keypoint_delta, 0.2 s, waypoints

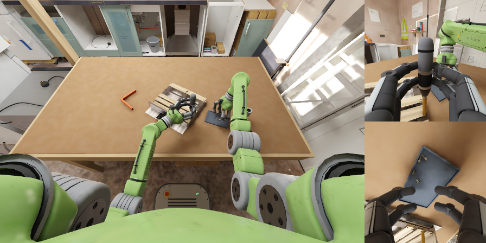R 227 657 453, -21 97 -12, 17 -9 -98, 34, tips 18 -25 131, 18 25 131, -18 25 131, -18 -25 131. L 50 524 433, 76 -1 65, 65 0 -76, 22, tips 18 19 145, 18 -19 145, -18 -19 145, -18 20 146. Base. Head 0 58. Camera 1453, 0 85 53, 100 0 0

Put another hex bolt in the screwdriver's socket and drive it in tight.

R500501500500500504501499496t500500500i500499500m500500500r500500500 L500503499491501512510501489t500470485i499543473m499542475r499457474 B499500501
